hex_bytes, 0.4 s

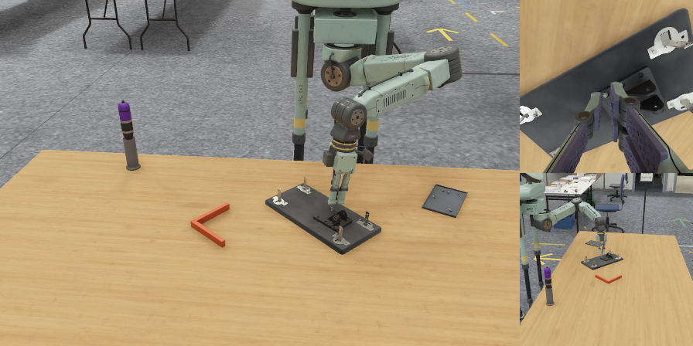R 203 724 1132, -8 100 -5, 19 -4 -98, 10. Base. Camera 788, 0 50 87, 100 1 0

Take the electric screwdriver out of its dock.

7DF8095FF800800800EAA800800800
